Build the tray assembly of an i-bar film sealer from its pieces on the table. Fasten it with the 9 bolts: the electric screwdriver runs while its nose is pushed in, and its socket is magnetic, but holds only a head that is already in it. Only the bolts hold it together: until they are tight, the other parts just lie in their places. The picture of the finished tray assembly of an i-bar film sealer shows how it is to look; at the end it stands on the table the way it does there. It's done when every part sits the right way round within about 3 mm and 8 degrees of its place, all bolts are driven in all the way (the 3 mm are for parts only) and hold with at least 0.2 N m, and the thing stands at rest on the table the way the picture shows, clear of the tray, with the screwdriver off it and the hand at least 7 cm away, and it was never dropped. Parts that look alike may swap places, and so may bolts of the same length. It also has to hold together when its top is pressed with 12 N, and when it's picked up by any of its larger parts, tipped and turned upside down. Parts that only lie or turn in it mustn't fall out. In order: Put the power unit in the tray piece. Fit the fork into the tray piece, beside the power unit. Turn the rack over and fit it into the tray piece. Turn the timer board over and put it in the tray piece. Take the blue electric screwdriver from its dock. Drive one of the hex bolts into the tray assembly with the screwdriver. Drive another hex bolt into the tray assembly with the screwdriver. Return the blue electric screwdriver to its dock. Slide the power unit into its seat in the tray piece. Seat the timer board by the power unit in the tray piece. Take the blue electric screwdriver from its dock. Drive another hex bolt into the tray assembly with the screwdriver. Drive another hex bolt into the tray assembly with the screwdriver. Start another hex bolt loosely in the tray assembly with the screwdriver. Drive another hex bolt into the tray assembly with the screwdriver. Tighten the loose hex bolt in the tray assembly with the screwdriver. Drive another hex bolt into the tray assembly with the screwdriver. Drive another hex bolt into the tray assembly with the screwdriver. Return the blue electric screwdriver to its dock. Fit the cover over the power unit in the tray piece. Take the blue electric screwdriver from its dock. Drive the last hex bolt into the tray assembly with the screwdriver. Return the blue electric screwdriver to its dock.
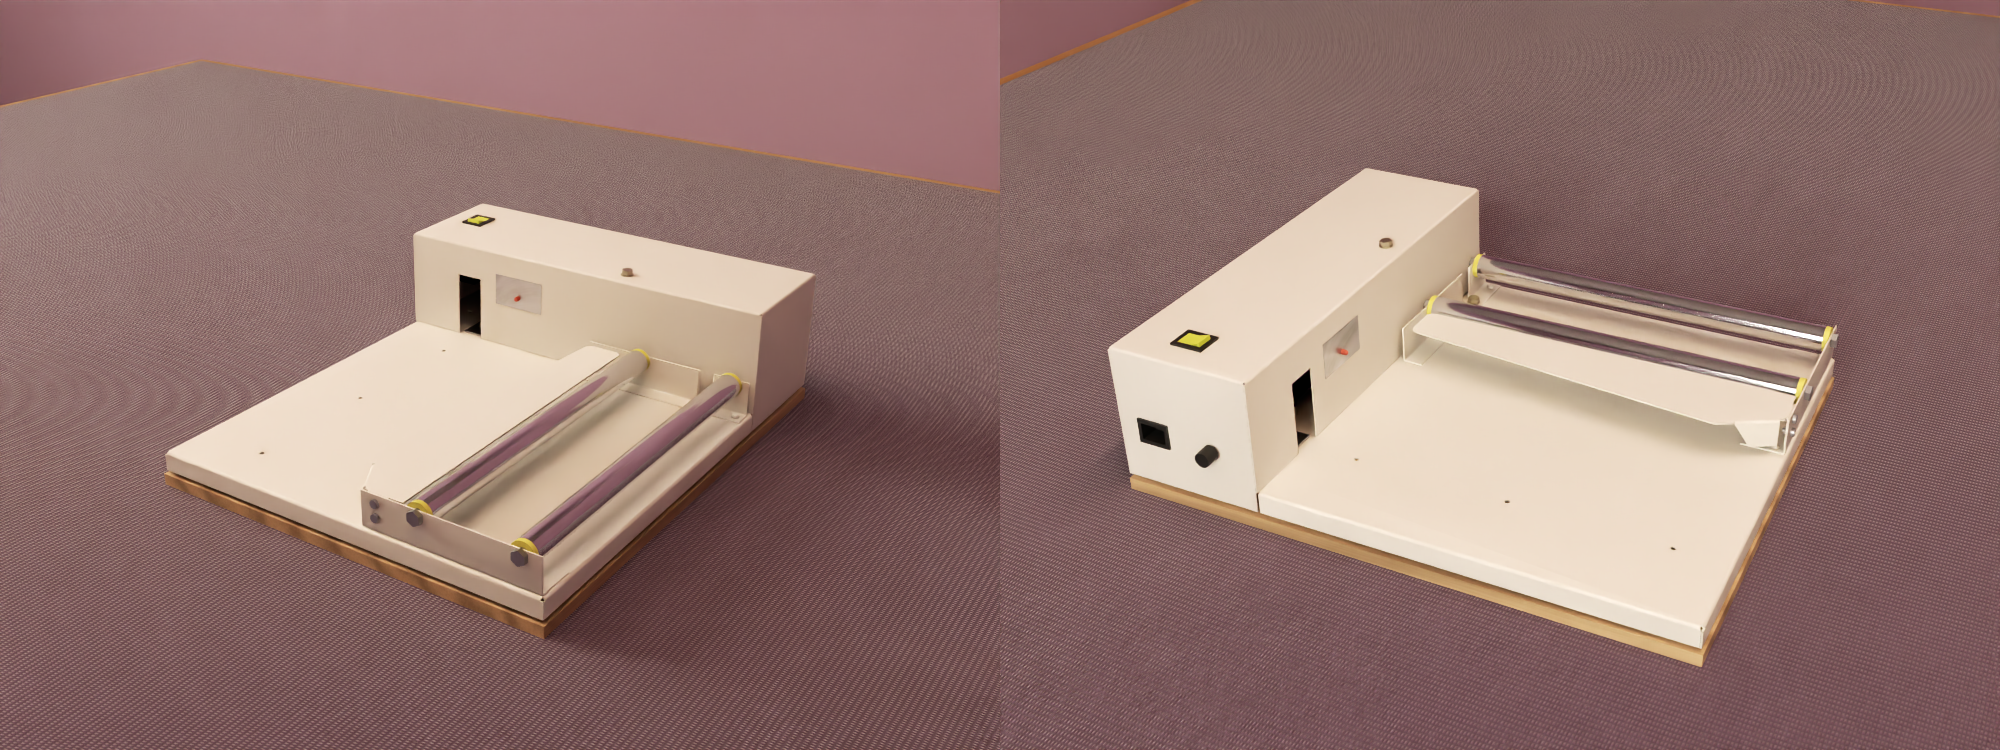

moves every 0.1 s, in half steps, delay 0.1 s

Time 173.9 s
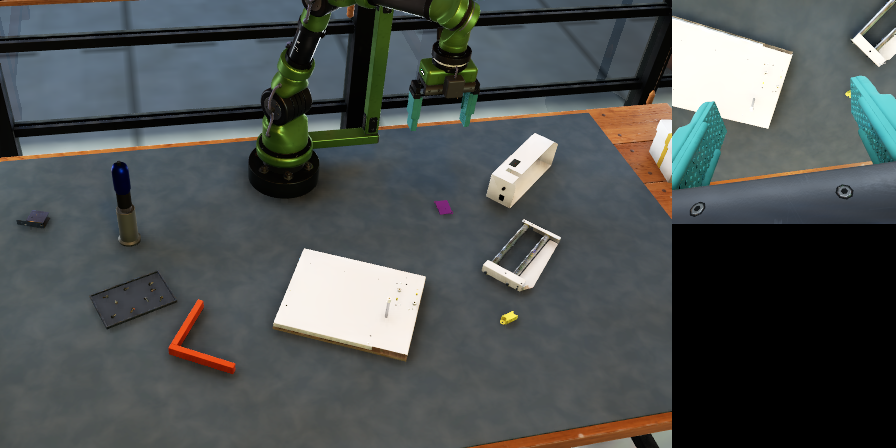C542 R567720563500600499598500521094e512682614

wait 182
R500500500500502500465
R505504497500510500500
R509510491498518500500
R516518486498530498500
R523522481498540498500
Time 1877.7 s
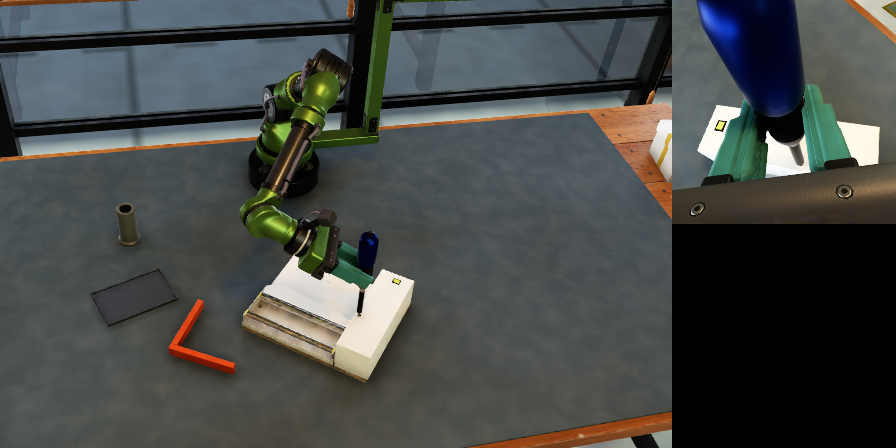C542 R537763505587547489487500401029e514703576

hold
hold
hold
hold
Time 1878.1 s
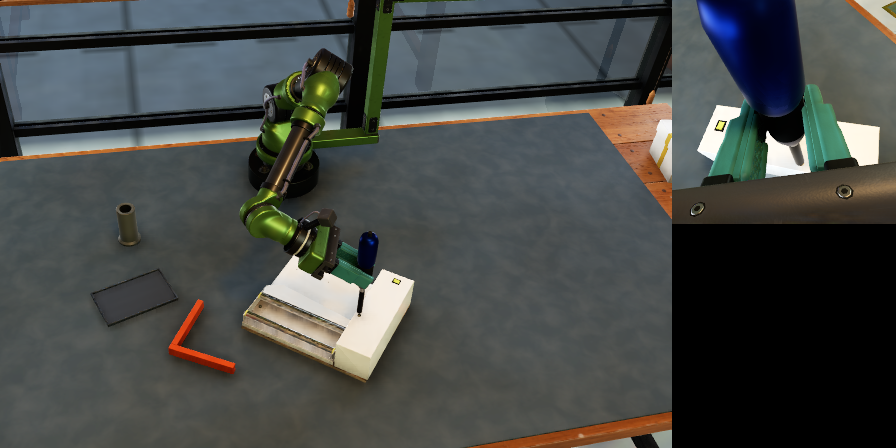C542 R537763505587547489487500401029e514703576

hold
hold
hold
hold
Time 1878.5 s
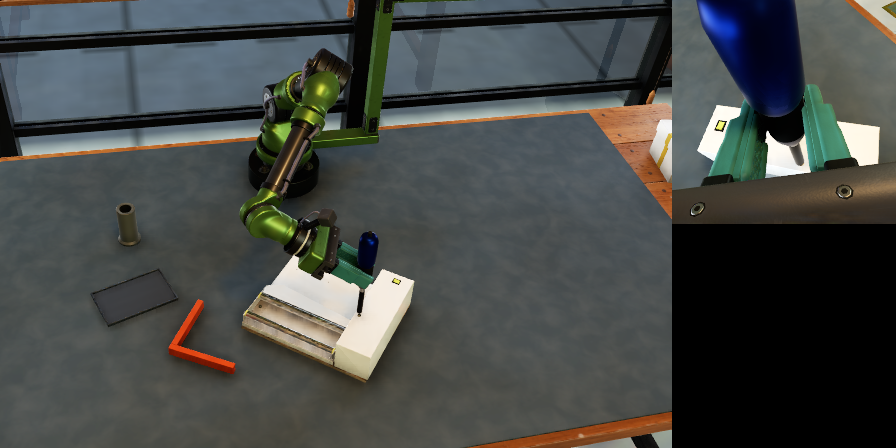C542 R537763505587547489487500401029e514703576

hold
hold
hold
hold
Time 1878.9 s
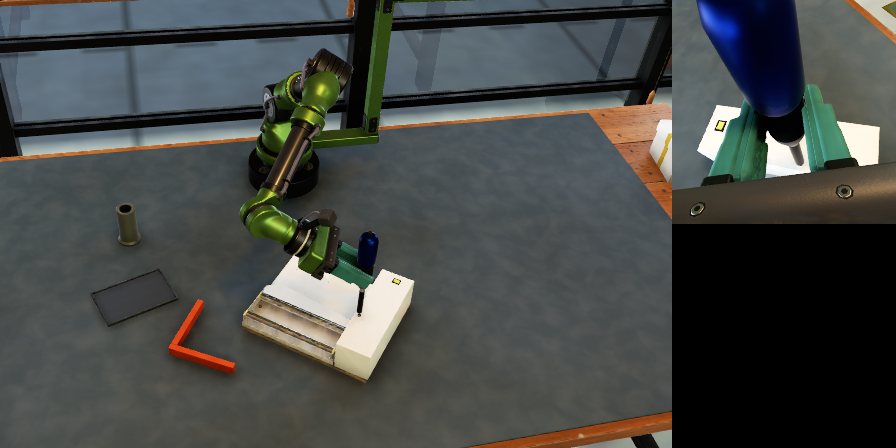C542 R537763505587547489487500401029e514703576

hold
hold
hold
hold
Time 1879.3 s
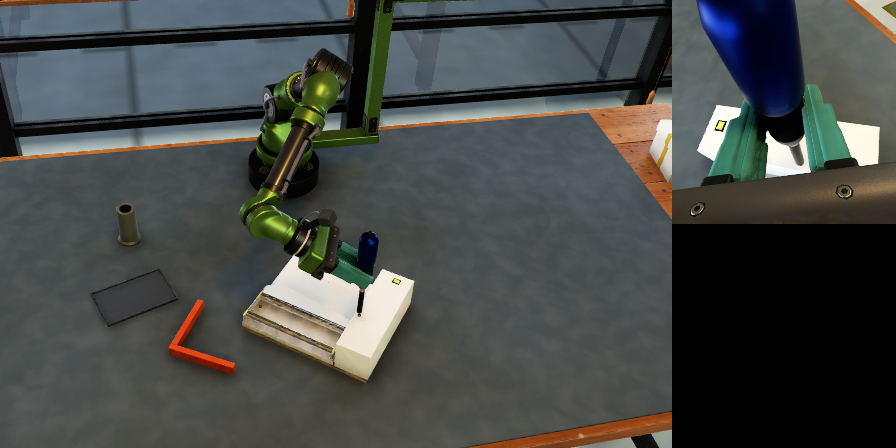C542 R537763505587547489487500401029e514703576

hold
hold
hold
hold
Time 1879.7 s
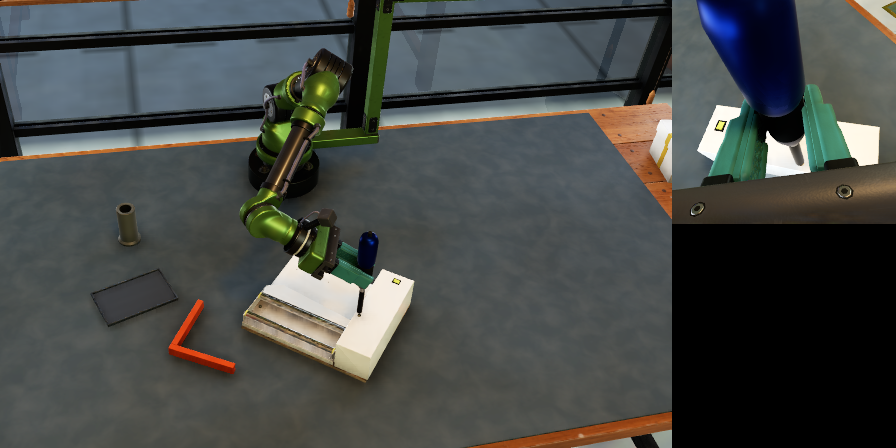C542 R537763505587547489487500401029e514703576

hold
hold
hold
hold
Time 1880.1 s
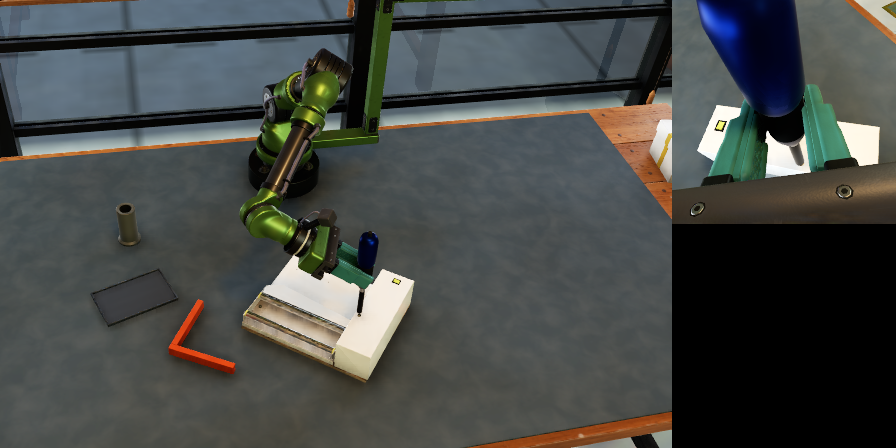C542 R537763505587547489487500401029e514703576

hold
hold
hold
hold
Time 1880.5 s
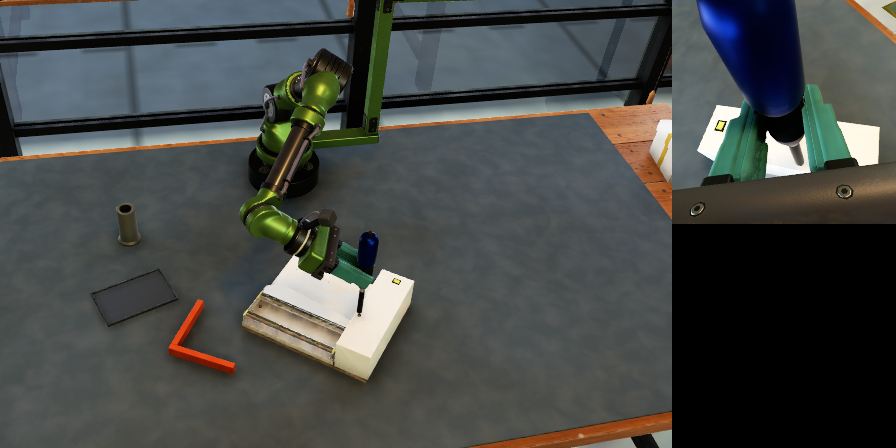C542 R537763505587547489487500401029e514703576

hold
hold
hold
hold
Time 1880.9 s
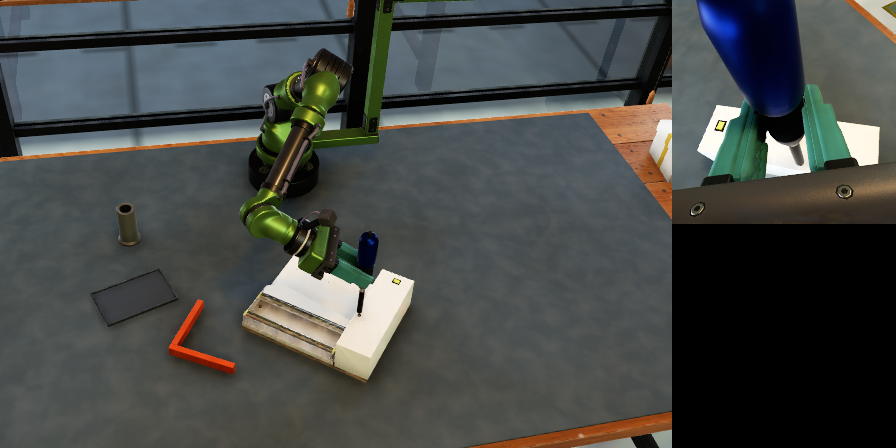C542 R537763505587547489487500401029e514703576

hold
hold
hold
hold
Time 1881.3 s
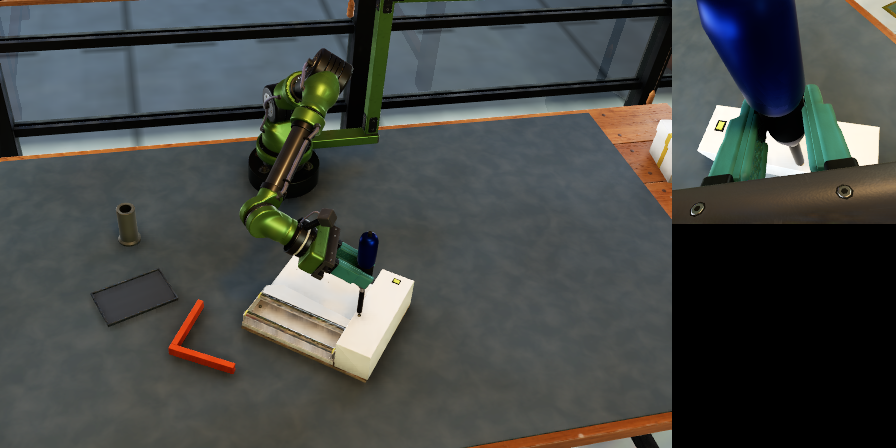C542 R537763505587547489487500401029e514703576

hold
hold
hold
hold
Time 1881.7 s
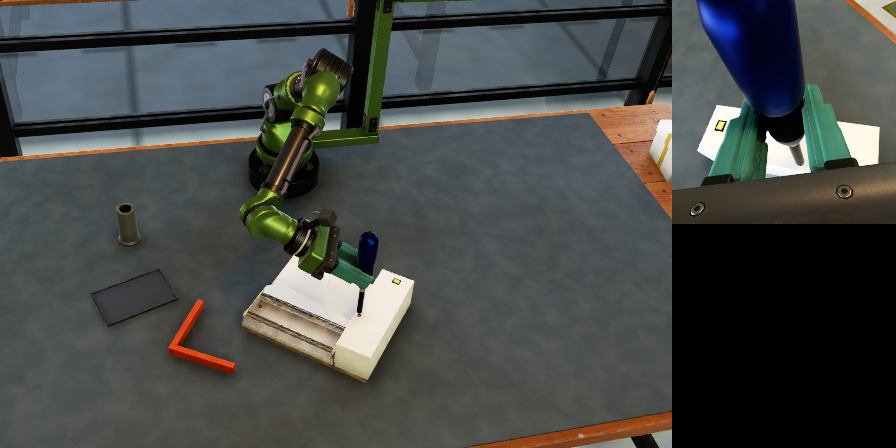C542 R537763505587547489487500401029e514703576

hold
hold
hold
hold
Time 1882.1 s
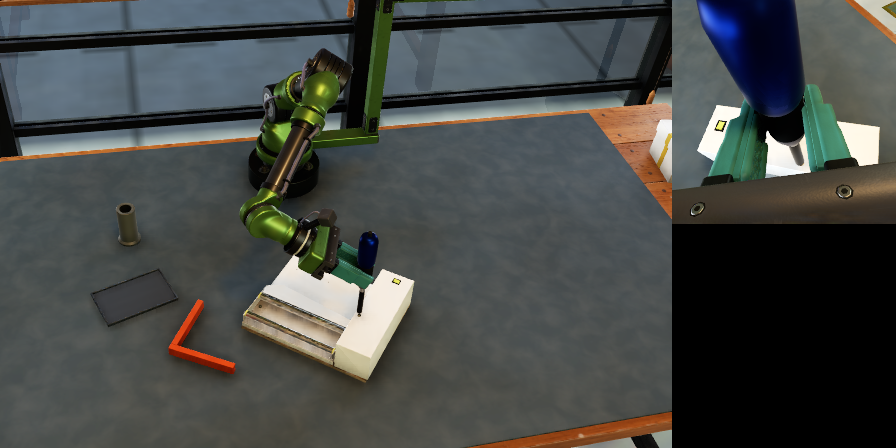C542 R537763505587547489487500401029e514703576

hold
hold
hold
hold
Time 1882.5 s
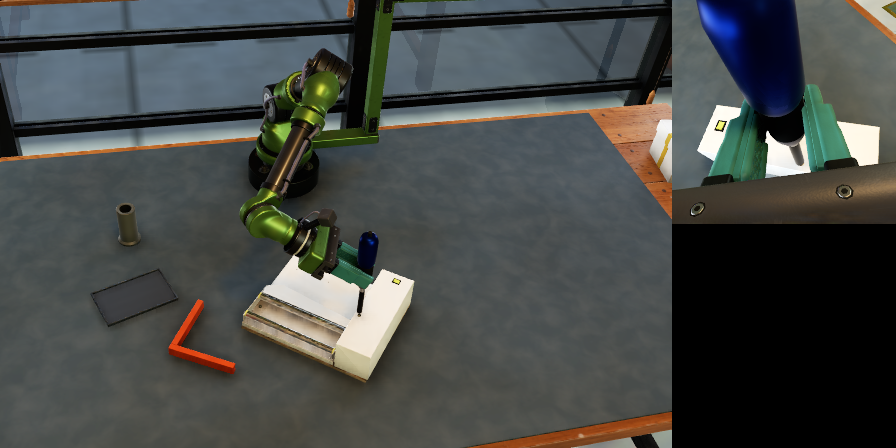C542 R537763505587547489487500401029e514703576

hold
hold
hold
hold
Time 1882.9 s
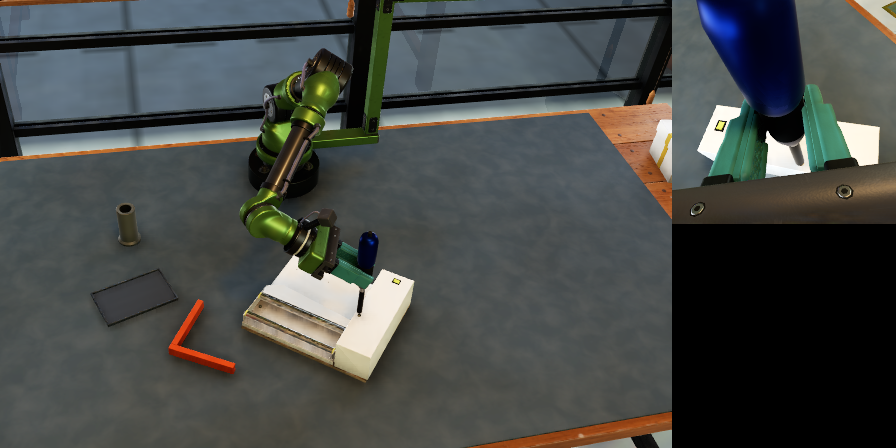C542 R537763505587547489487500401029e514703576

hold
hold
hold
hold
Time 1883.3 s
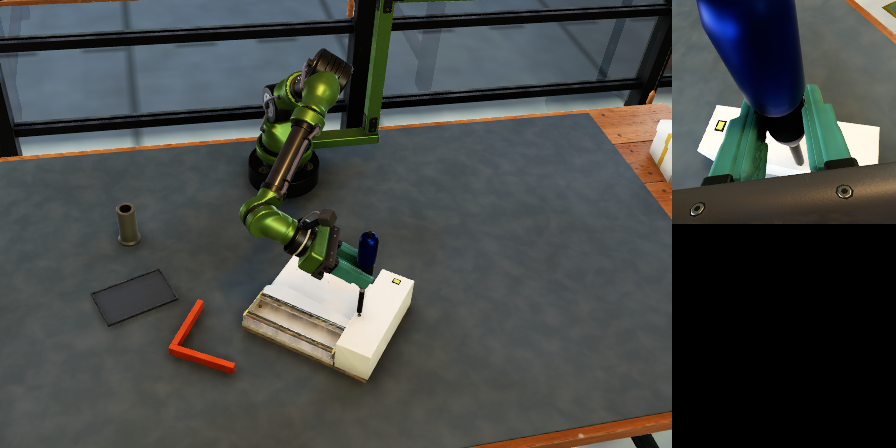C542 R537763505587547489487500401029e514703576

hold
hold
hold
hold
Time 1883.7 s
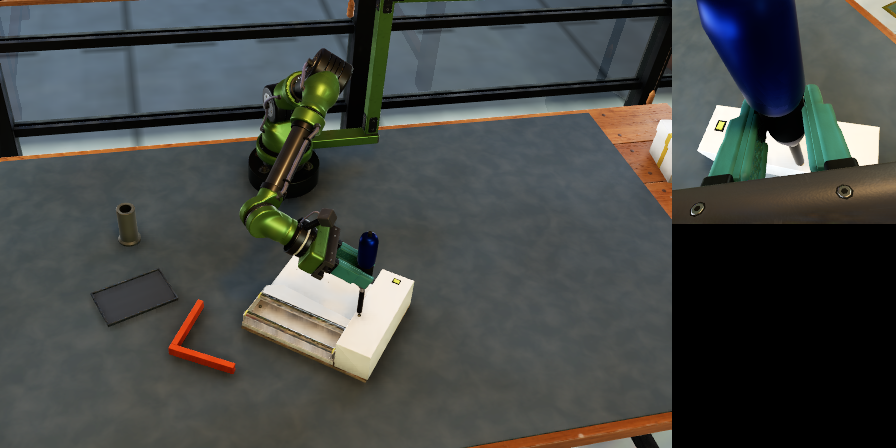C542 R537763505587547489487500401029e514703576

hold
hold
hold
hold
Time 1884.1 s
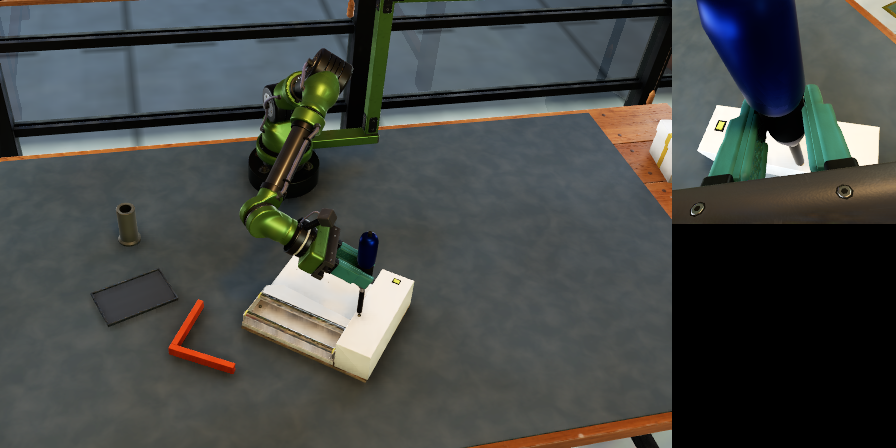C542 R537763505587547489487500401029e514703576

hold
hold
hold
hold
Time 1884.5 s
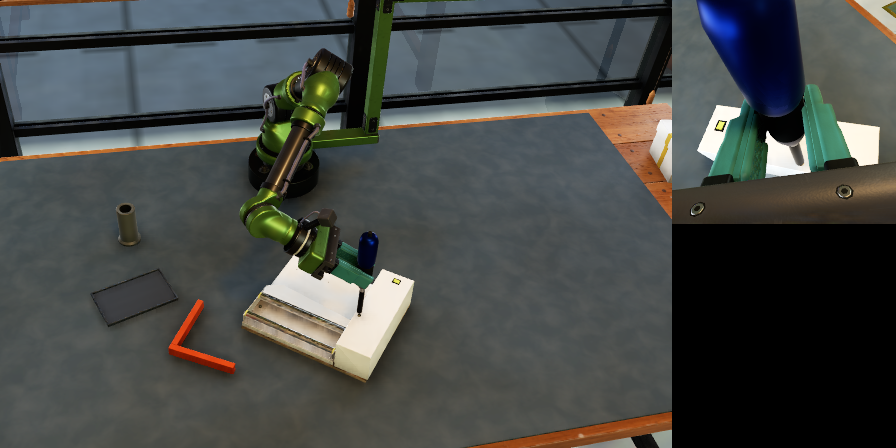C542 R537763505587547489487500401029e514703576

hold
hold
hold
R500498500
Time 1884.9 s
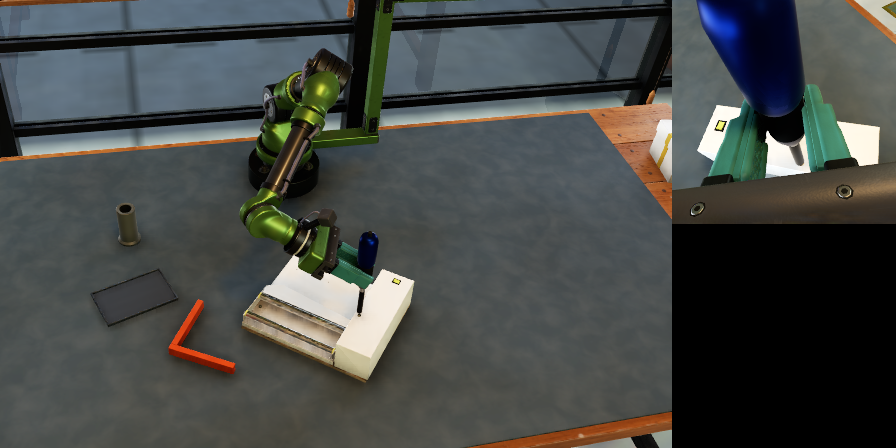C542 R537763505587547489487500401029e514703576

R500490500
R498478500
R494466501498498502500
R489458505497496504500e500486514
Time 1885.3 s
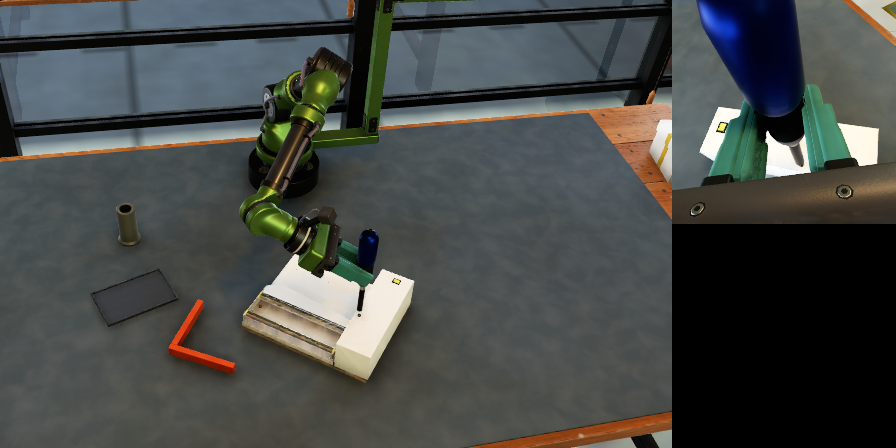C542 R536760505587547489487500401029e513702577

R480458511494492511500
R469462516488488516500
R454470524482482524500
R441478532482476530500
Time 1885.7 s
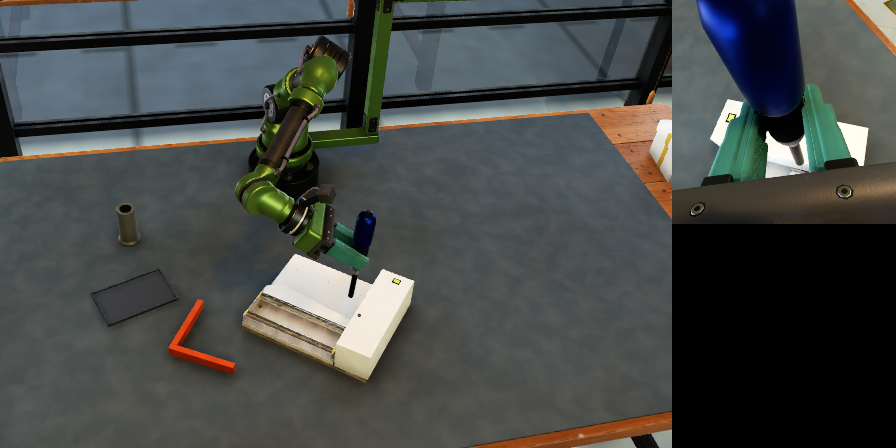C542 R531752508583555491495492400030e511697582

R434484537481470532500
R430488539481466532500
R428488540481464532500
R428490540483462532500
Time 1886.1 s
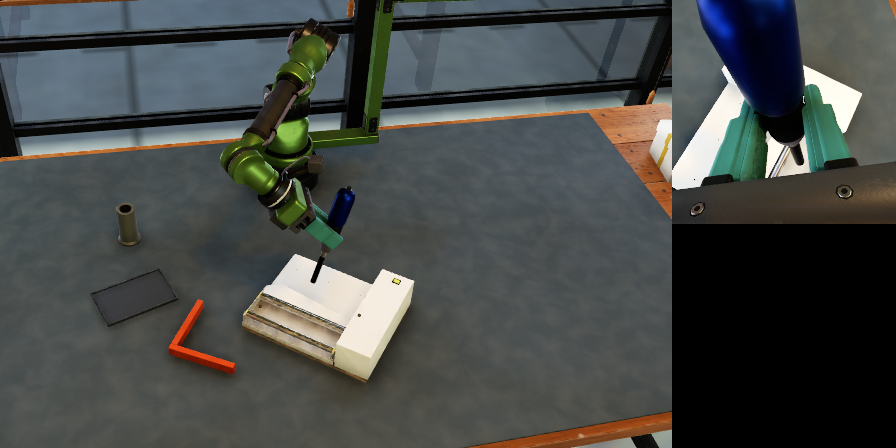C542 R516749516568573499521479405030e506692587

R428494540488460531500
R428494538490458529500
R426494538492456527500
R424494538494456527500
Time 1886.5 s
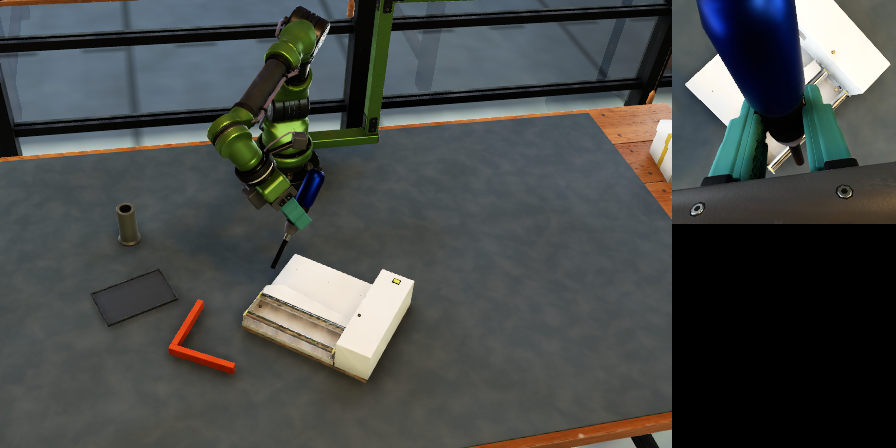C542 R500747524548587508554478419030e501689591

R426494540496456526500
R427496544499454524500
R425498544503454525500
R425500542505454523500
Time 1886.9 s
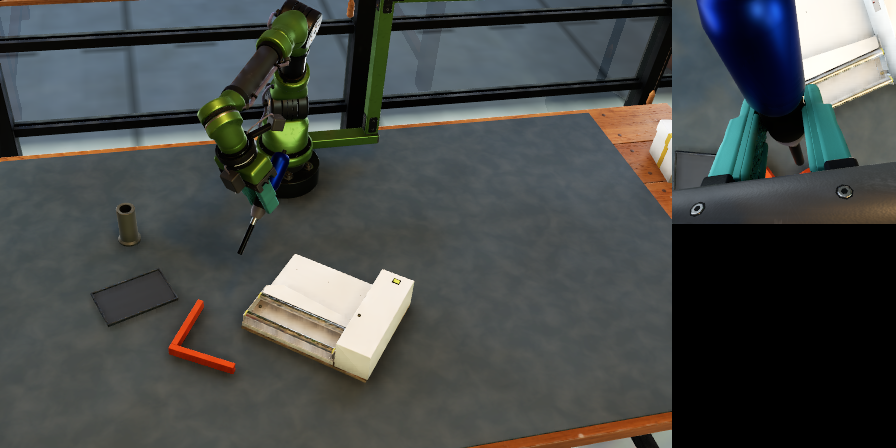C542 R483746533526595518581489442030e498687594

R428500540507452521500
R428502540511452520500
R426500540513454520500
R426498540516454518500
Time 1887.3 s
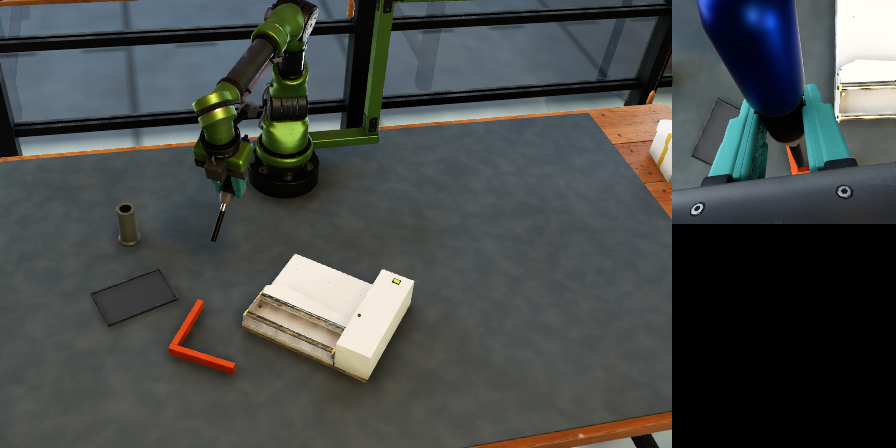C542 R467746542502596529596506474030e497686597

R426500538518454517500
R428502538520454515500e504498503
R428502538522456515500
R430502539526458516500
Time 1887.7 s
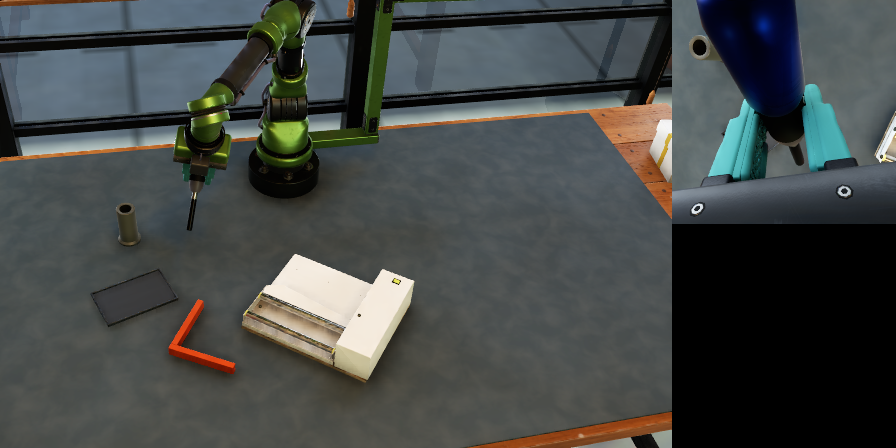C542 R451746551478590538598519511029e497685598

R430502539528458514500
R430502539531458512500
R430504539533462511500
R430508537535464511500
